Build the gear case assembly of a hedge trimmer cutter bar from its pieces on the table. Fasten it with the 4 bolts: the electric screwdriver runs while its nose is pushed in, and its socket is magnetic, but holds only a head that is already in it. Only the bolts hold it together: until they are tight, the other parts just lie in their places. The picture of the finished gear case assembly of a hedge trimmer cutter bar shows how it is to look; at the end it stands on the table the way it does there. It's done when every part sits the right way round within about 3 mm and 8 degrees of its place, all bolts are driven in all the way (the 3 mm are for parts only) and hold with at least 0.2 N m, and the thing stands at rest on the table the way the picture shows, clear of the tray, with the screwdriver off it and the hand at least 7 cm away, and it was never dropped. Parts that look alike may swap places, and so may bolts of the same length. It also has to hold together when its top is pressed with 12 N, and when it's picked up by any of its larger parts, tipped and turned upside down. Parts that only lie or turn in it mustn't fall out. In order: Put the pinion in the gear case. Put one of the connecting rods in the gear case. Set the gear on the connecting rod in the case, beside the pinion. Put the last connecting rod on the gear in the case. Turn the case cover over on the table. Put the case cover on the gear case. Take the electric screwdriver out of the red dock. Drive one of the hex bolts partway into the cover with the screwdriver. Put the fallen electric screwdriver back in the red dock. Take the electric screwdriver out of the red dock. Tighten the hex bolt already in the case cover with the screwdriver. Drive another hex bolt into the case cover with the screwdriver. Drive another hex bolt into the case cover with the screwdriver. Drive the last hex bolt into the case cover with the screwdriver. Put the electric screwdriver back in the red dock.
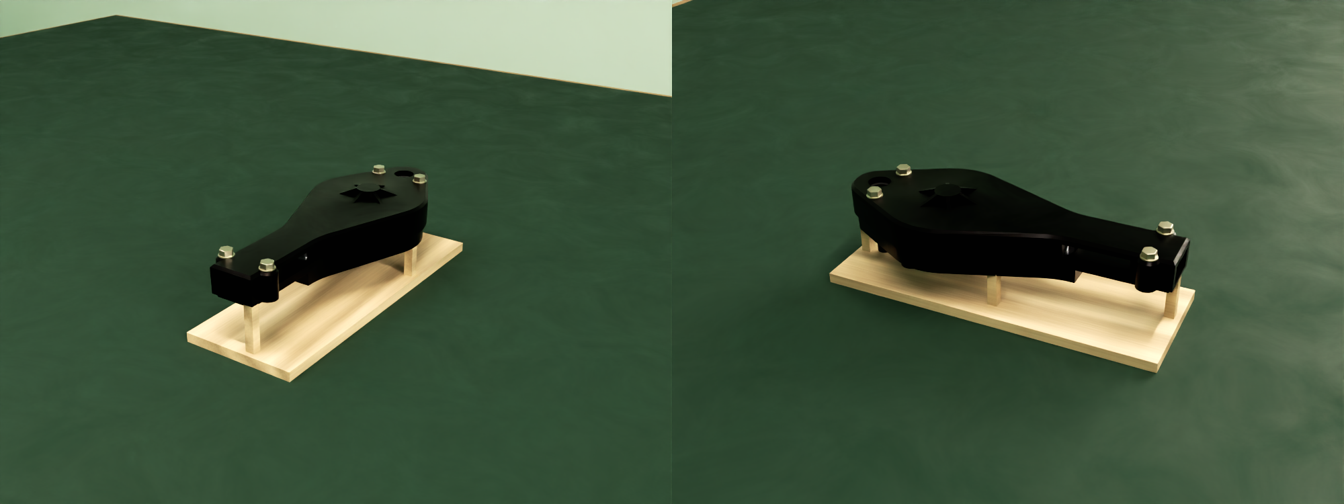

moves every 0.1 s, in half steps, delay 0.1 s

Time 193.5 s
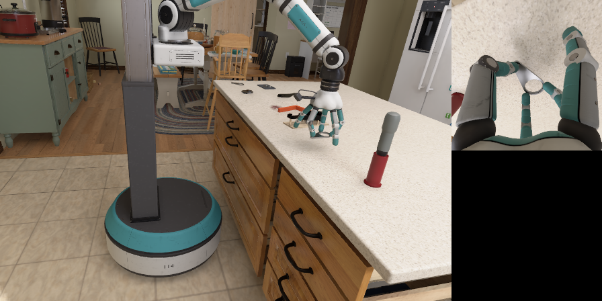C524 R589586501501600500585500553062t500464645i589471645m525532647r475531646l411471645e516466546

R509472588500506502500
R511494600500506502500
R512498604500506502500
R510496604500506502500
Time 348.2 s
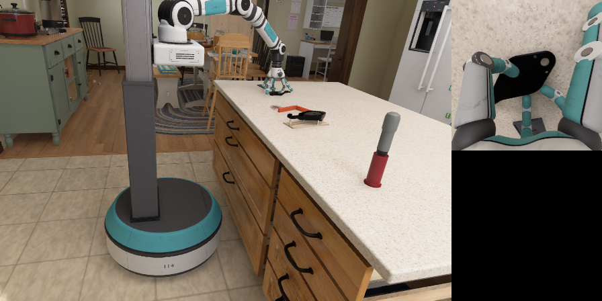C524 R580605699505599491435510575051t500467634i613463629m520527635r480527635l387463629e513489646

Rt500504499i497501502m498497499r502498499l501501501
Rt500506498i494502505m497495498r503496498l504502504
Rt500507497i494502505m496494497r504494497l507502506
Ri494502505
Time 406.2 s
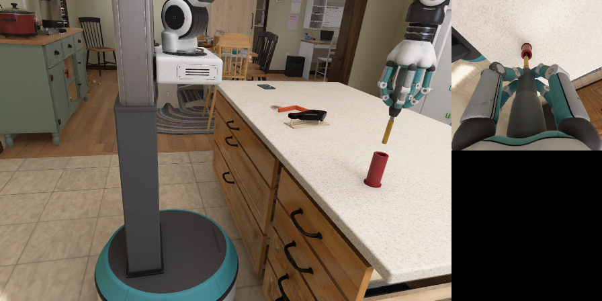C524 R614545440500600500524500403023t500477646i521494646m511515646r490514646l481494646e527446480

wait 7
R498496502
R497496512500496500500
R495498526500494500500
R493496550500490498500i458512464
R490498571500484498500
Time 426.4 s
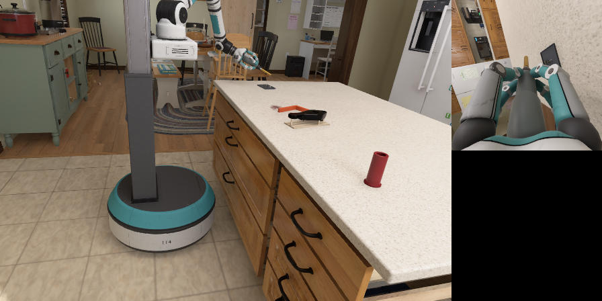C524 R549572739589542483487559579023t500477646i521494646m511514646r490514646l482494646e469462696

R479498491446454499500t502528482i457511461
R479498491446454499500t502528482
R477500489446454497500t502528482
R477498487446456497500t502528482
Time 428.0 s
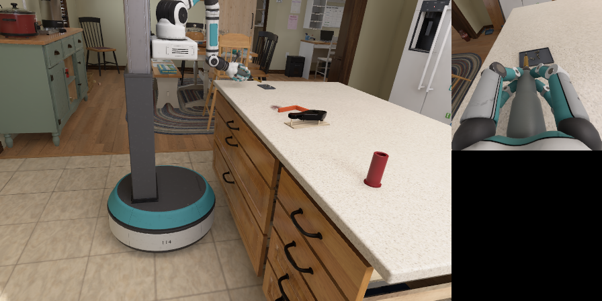C524 R538590735586537534485583447023t500477646i521494646m511514646r490514646l482494646e475467696

Rt502528482
Rt502528482
Rt502528482
Rt502528482l542513460
Rt502528482
Rt502528482
Rt502528483r522471471
Rt502528483
Rt502528482
Rt502528482
Rt502528482
Rt502528483
Rt502528483
Rt502528482
Rt502528482
Rt502528482
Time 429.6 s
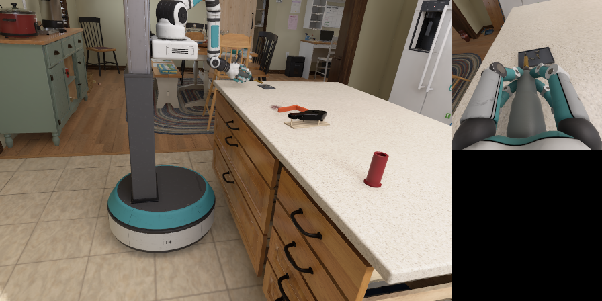C524 R539591735586537534485583447023t500477646i521494646m511514646r490514646l482494646e476467696

Rt502528482
Rt502528482
Rt502528482
Rt502528482
Rt502528482
Rt502528482
Rt502528482
Rt502528482
Rt502528482
Rt502528482
Rt502528482
Rt502528482
Rt502528482
Rt502528482
Rt502528482r521470471
Rt502528482
Rt502528482
Rt502528482i457512460
Rt502528482
Rt502528482
Rt502528482
Rt502528482r522471471
Rt502528482i457511460
Rt502528482
Rt502528482
Rt502528482i457511461
Rt502528482
Rt502528482
Rt502528482
Rt502528482
Rt502528482
R502498504500502502500t502528482r521471472
R507502512500506502500t502528482
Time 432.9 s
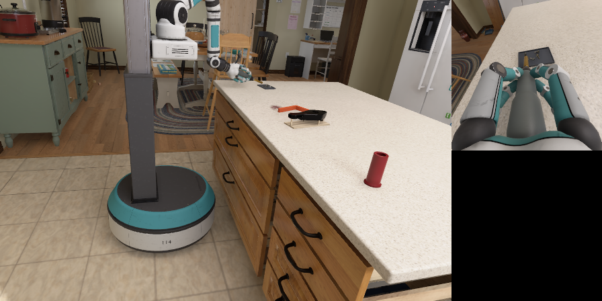C524 R540591736586538534484583447023t500477646i521494646m511515646r490514646l482494646e476467696

R509506518500508500500t502528482
R509510520498508500500t502528482
R511508515498506502500t502528482
R510502507t502528482
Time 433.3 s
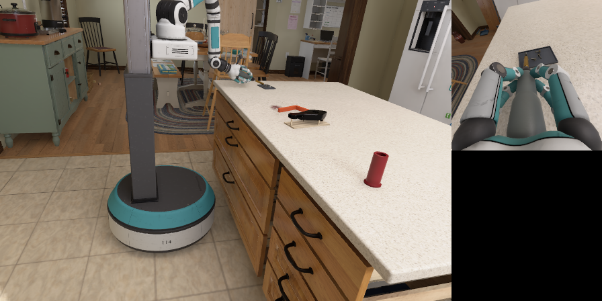C524 R542593740588539528481583447023t500477646i521494646m511515646r490514646l482494646e475470698

R508498500t502528482i457511460
Rt502528482
Rt502528483
Rt502528482i457511461
Rt502528482
Rt502528482
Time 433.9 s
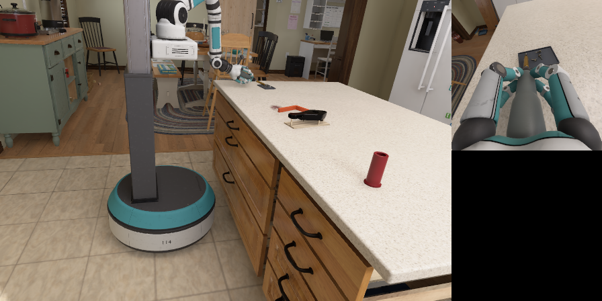C524 R543593740588539528480583447023t500477646i521494646m511515646r490514646l482494646e476471698

R500496500502500498500t502528482
R502498500t502528482
R504498500t502528482
R506496502t502528482
R506496502t502528482
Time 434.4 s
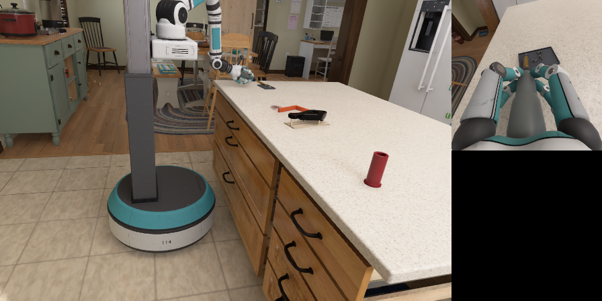C524 R544594741588538529481583448023t500477646i521494646m511515646r490514646l482494646e477472698

R508496502t503528482
R506498500t503528482
R502500498t503528482
R500502498t503528482
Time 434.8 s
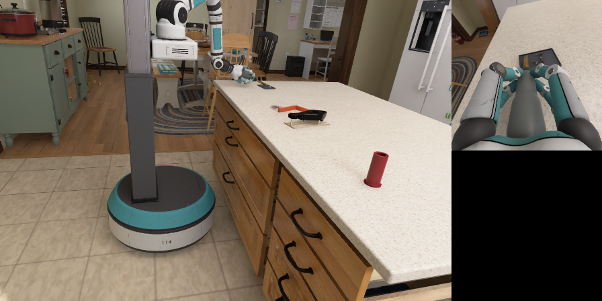C524 R546594741588538529481583448023t500477646i521494646m511515646r490514646l482494646e477472698

R500502498t503528482
Rt503528482
Rt503528482
Rt503528482
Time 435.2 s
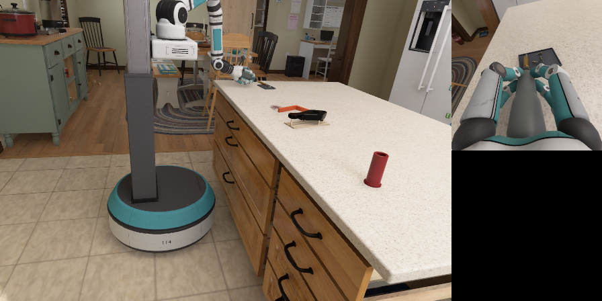C524 R546594742588537529482584448023t500477646i521494646m511514646r490514646l482494646e477473699

Rt503528482
Rt503528482
Rt503528482
Rt503528482i457511461
Rt503528482
Rt503528482
Rt503528482
Rt503528482
Rt503528482
Rt503528482r521472473
Rt503528482
R500496496t503528482
R500492496t503528482
Rt503528482
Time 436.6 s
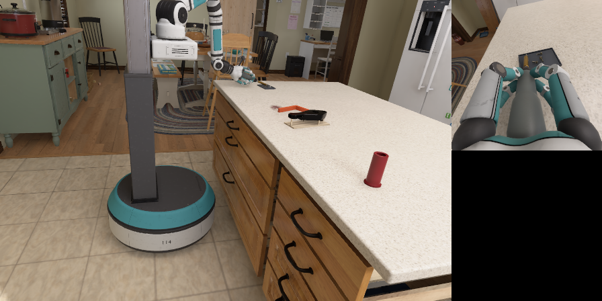C524 R546594741588537529482584448023t500477646i521494646m511514646r490514646l482494646e478473698

R500496496t503528482
R500498496t503528482
R500500496t503528482
Rt503528483
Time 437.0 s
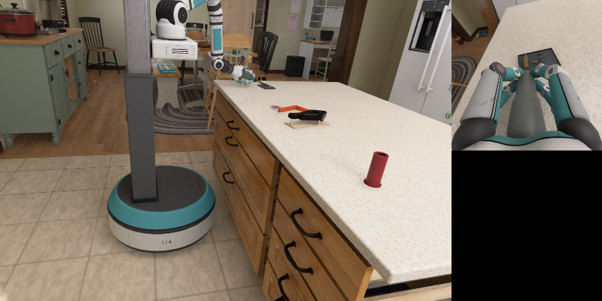C524 R546594741588537529482583448023t500477646i521494646m511514646r490514646l482494646e478473698

R498500498t503528482
R498500498t503528482
Rt503528482
Rt503528482
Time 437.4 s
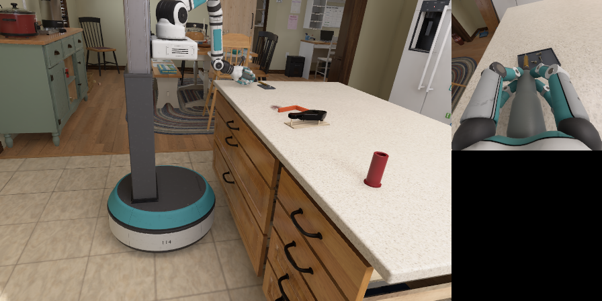C524 R546595741588537529482584448023t500477646i521494646m511514646r490514646l482494646e478473699

Rt503528482
Rt503528482
Rt503528482
Rt503528482
Rt503528482
Rt503528482
Rt503528482
Rt503528482
Rt503528482
Rt503528482
Rt503528482l542512459
R500498498t503528482
R504498500t503528482
R506498502t503528482
R506498502t503528482
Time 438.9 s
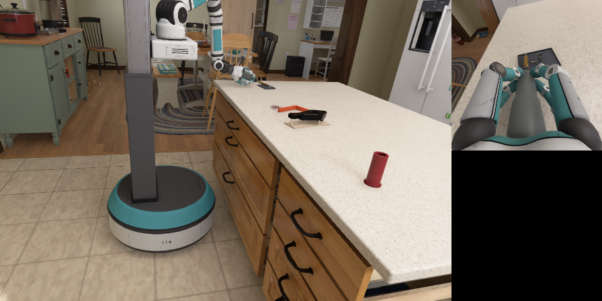C524 R547595741589537529482584448022t500477646i521494646m511514646r490514646l482494646e478474698

R504498500498500504500t503528482
R504498500t503528482
Rt503528482
Rt503528482
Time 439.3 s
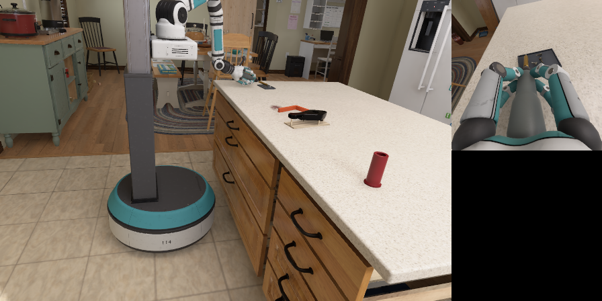C524 R548595742588537528482583448022t500477646i521494646m511514646r490514646l482494646e478474698

R500498500t503528482
R498496498t503528482
R496494498t503528482
R494492496t503528482
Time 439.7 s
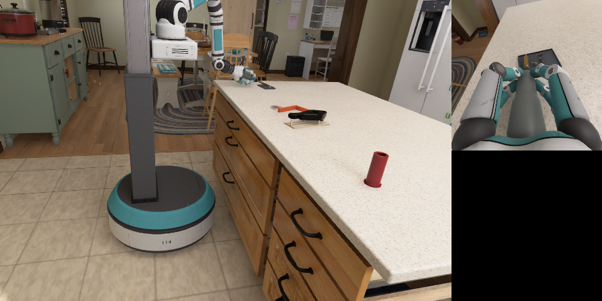C524 R547595742588538528481583448023t500477646i521494646m511514646r490514646l482494646e478473698

R486488495t503528482
R473484491t503528482
R469482490t503528482
R473486489t503528482
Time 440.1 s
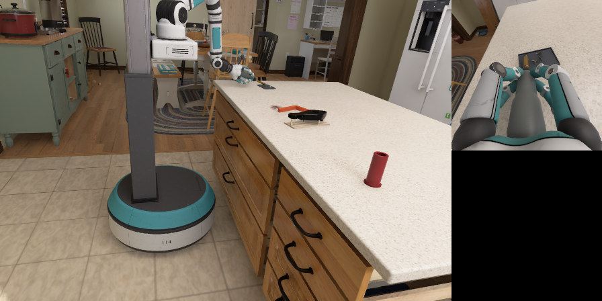C524 R543592740588538528481583448023t500477646i521494646m511514646r490514646l482494646e475470698

R484492493t503528482
R494494496t503528482
Rt503528482
Rt503528482
Rt503528482
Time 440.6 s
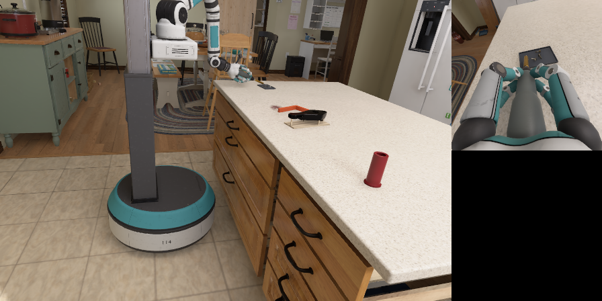C524 R541592740588539528481583447023t500477646i521494646m511514646r490514646l482494646e474469698

Rt503528482
Rt503528482
Rt503528482r520472474l542513460
Rt503528482
Rt503528482
Rt503528482
Rt503528482
Rt503528482
Rt503528482
Rt503528482
Rt503528482
Rt503528482
Rt503528482
Rt503528482
Rt503528482
Rt503528482
Rt503528482
Rt503528482
Rt503528482
Rt503528482
Rt503528482
Rt503528482
Rt503528482
Rt503528482
Rt503528482
Rt503528482
Rt503528482
Rt503528482
Rt503528482
Rt503528482
Rt503528482
Rt503528482
Rt503528482
Rt503528482
Rt503528482
Rt503528482
Rt503528482
Rt503528482
Rt503528482
Rt503528482
Rt503528482l542512459
Rt503528482
Rt503528482
Rt503528482
Rt503528482
Rt503528482i457510461
Rt503528482
Rt503528482
Rt503528482
Rt503528482
Rt503528482
Rt503528482
Rt503528482
Rt503528482
Rt503528482
Rt503528482
Rt503528482
Rt503528482
Rt503528482
Rt503528482
Rt503528482
Rt503528482r520473475l542512460
Rt503528482
Rt503528482
Rt503528482
Rt503528482
Rt503528482
Rt503528482
Rt503528482
Rt503528482
Rt503528482
Rt503528482
Rt503528482
Rt503528482
Rt503528482
Rt503528482
Rt503528482
Rt503528482
Rt503528482
Rt503528482
Rt503528482
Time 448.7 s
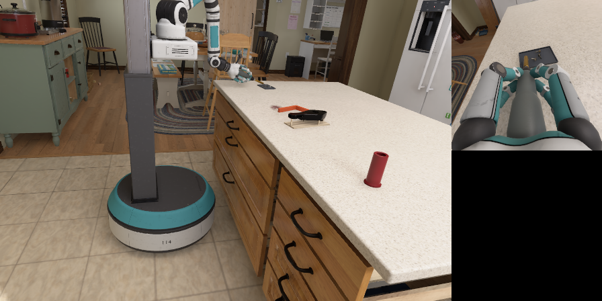C524 R541592740588539528481583447023t500477646i521494646m511514646r490514646l482494646e474469698

Rt503528482
Rt503528482
Rt503528482
Rt503528482
Rt503528482
Rt503528482
Rt503528482
Rt503528482
Rt503528482m476464463
Rt503528482
Rt503528482
Rt503528482
Rt503528482
R498490498t503528482
R496478496t503528482
R498454496t503528482
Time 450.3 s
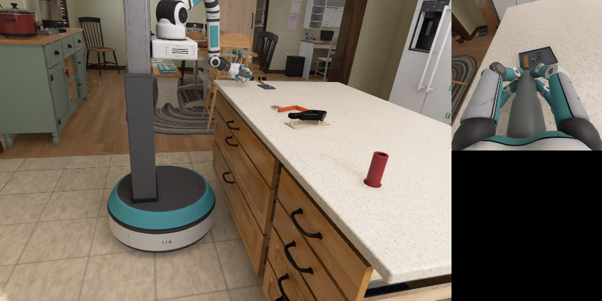C524 R541590739588539528481583447023t500477646i521494646m511514646r490514646l482494646e474467698

R502430496t503528482
R505416480504508504500t503528482
R506418456508520508500t503528482
R510438435515532509500t503528482
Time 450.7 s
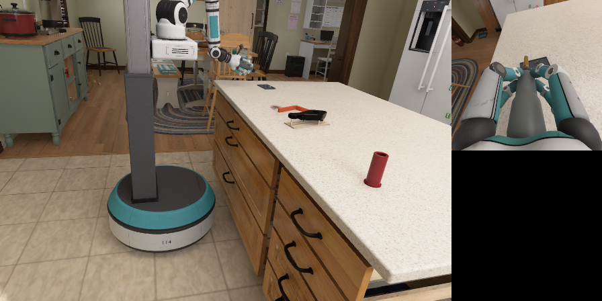C524 R542574735588540524475584452023t500477646i521494646m511514646r490514646l482494646e471453689

R514464421519542511500t503528482
R513482413519546509500t503528482
R511490409520548507500t503528482
R511492409522550505500t503528482
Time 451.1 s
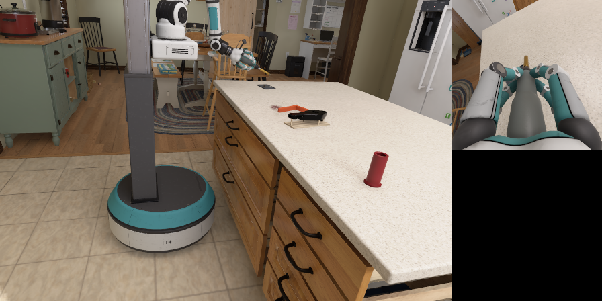C524 R545569716589545501457587476023t500477646i521494646m511514646r490514646l482494646e470446683

R511492409522550505500t503528482
R511490413522550505500t503528482
R511490417522550503500t503528482
R511490417522552499500t503528482
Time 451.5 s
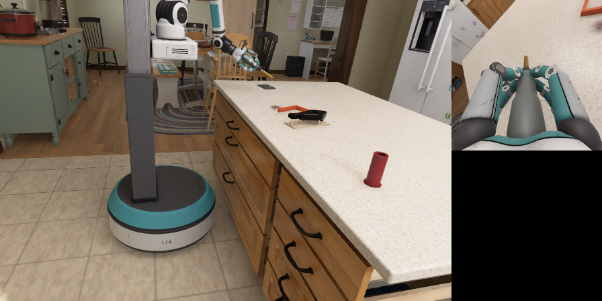C524 R547568697584549476451587508022t500477646i521494646m511514646r490514646l482494646e473443678

R513490415522554497500t503528482
R515488415524556497500t503528482
R517486417526556497500t503528482
R515488417528556494500t503528482
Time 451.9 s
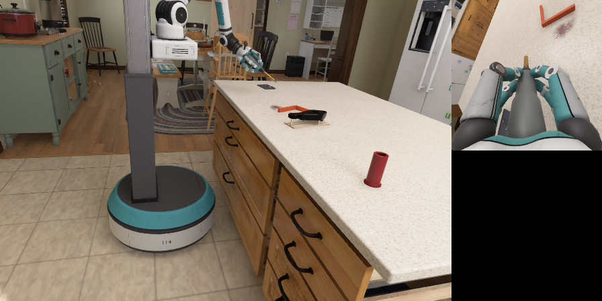C524 R550566679570554454463583542022t500477646i521494646m511514646r491514646l482494646e477441672

R511492417526558495500t503528482m475465463r519473476
R511492417524558493500t503528482
R515488417524560491500t503528482
R517486415523562489500t503528482
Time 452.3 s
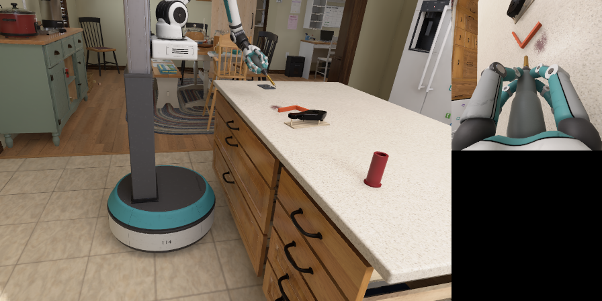C524 R553565660549561438492574567022t500477646i521494646m511514646r490514646l482494646e482439664

R517486413525564487500t503528482
R515486413527566484500t503528482
R513486413527568484500t503528482
R511488413525568485500t503528482
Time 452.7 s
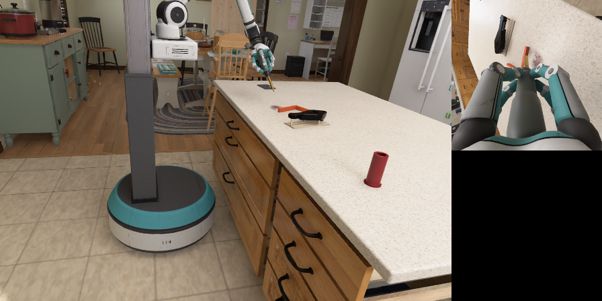C524 R556563641523571433536558573022t500477646i521494646m511514646r490514646l482494646e487437653

R513490413521570485500t503528482
R517488411521572483500t503528482
R517486407523574481500t503528482
R517486405525576479500t503528482
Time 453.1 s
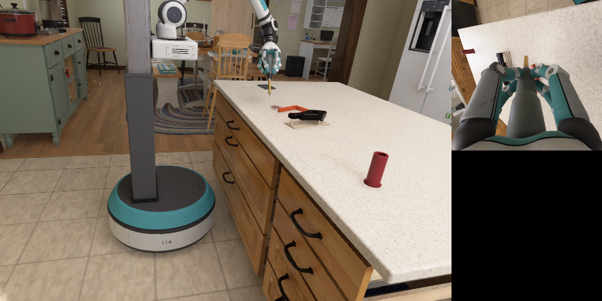C524 R559561622498581441577539550022t500477646i521494646m510514646r490514646l482494646e492437641

R517486403525576479500t503528482
R517488401523576479500t503528482
R514490399521578481500t503528482
R515490401521580479500t503528482
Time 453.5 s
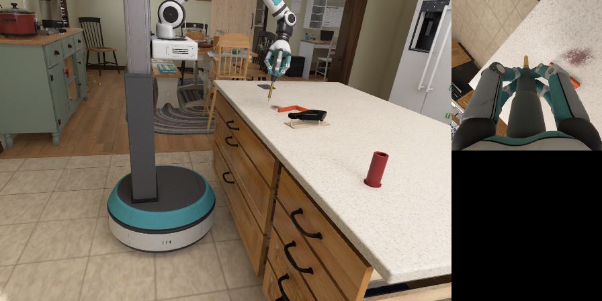C524 R562560601482591463598520501022t500477646i521494646m510514646r490514646l482494646e495438625

R517488401523580477500t503528482
R516488395523580477500t503528482
R516490387523580479500t503528482
R516488385523578479500t503528482m476465463
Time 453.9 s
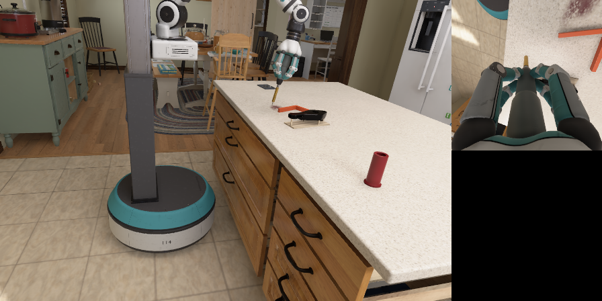C524 R566558579483598491583509445022t500477646i521494646m510514646r490513646l482494646e495440609

R516486389523576479500t503528482
R512484393523572479500t503528482l542511459
R510486395523570479500t503528482
R509490405523564481500t503528482
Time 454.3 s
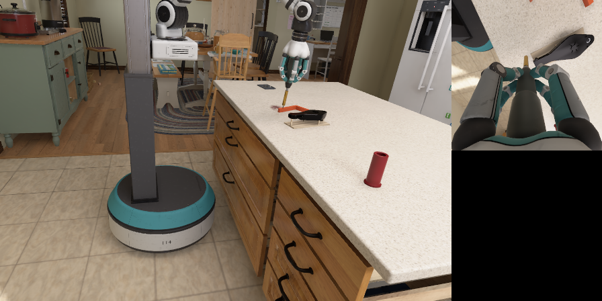C524 R570556556501599514543513411022t500477646i521494646m510514646r490513646l482494646e493445593

R508494421521552487500t503528482
R505504452514534491500t503528482
R505516486t503528482
R502514506500502498500t503528482
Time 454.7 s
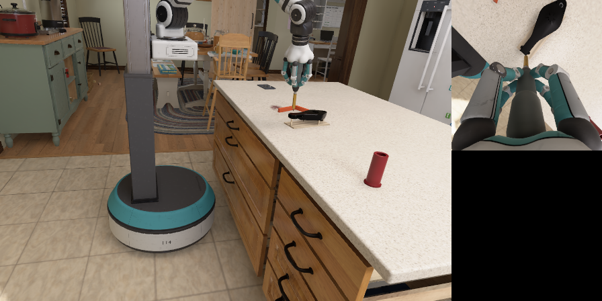C524 R572558544513596523519521404022t500477646i521494646m510514646r490513646l482494646e493449585

Rt503528482
R496498502t503528482
R496496500500500500500t503528481
Rt503528481
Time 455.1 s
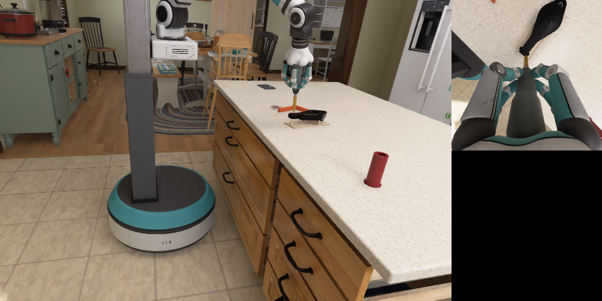C524 R572559545513596523519521404022t500477646i521494646m510514646r490513646l482494646e493450584

Rt503528481
R498496502t503528482
Rt503528482
Rt503528482
Rt503528482
Rt503528482
Rt503528482r519474477
Rt503528482
Rt503528482
Rt503528482
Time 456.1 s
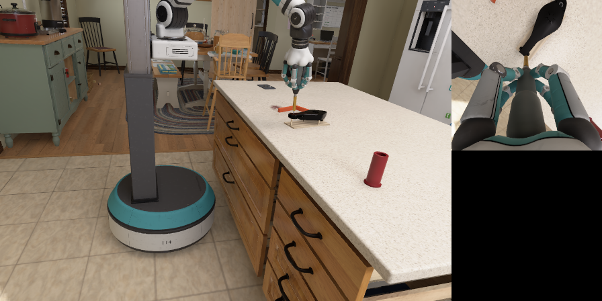C524 R572559545513596523519521404022t500477646i521494646m510514646r490513646l482494646e493450584

Rt503528482
Rt503528482
Rt503528482
Rt503528482
Rt503528482
Rt503528482
Rt503528482
Rt503528482
Rt503528482
Rt503528482
Rt503528482m477465464
Rt503528482
Rt503528482
Rt503528482
Rt503528482
Rt503528482
Rt503528482
Rt503528482
Rt503528482
Rt503528482
Rt503528482
Rt503529482
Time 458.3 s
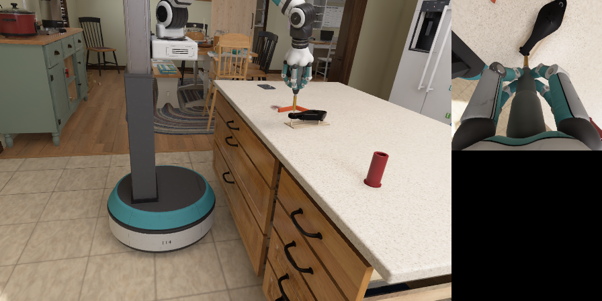C524 R572559545513596523519521404022t500477646i521494646m510514646r490513646l482494646e493450585

Rt503529482
Rt503529482
Rt503529481
Rt503529481
Rt503529481
Rt503529481
Rt503529481i456509461
Rt503529481
Rt503529481
Rt503529481
Rt503529481
Rt503529481
Rt503529481l543510459
Rt503529481
Rt503529481
Rt503529481
Rt503529481
Rt503529481r518475478
R500496502t503529481
R504498502t503529481
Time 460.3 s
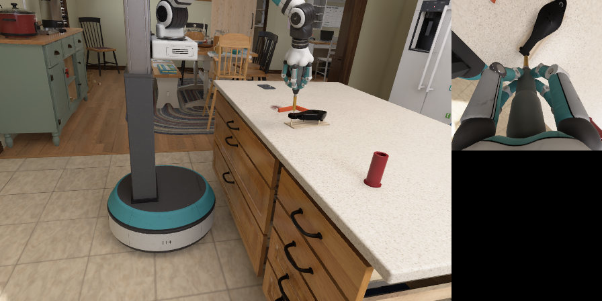C524 R572559545513596523519521404022t500477646i521494646m510514646r490513646l482494646e493450584

R506500502t503529481
R508500504t503529481
R506498504t503529481
Rt503529481
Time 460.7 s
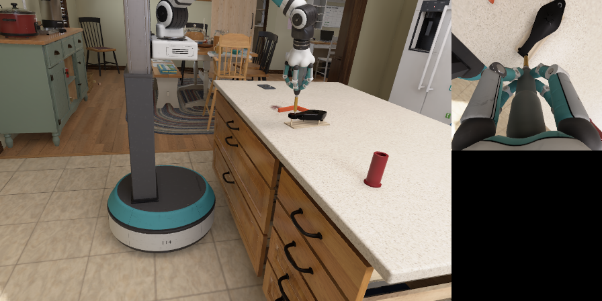C524 R574560545513596524519521404022t500477646i521494646m510514646r490513646l482494646e494451584

Rt503529481
Rt503529481
Rt503529481
Rt503529481
Rt503529481
R498498502t503529481
